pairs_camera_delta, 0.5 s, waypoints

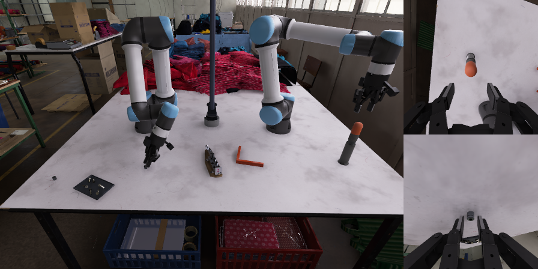R -260 128 1044, -43 87 25, 47 45 -76, 26. L 697 -116 926, 1 86 52, -97 13 -19, 60. Camera 686, -1 -85 -52

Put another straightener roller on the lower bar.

R: position x=+0 y=+8 z=+5 grip=-14 | L: position x=+0 y=+0 z=+0
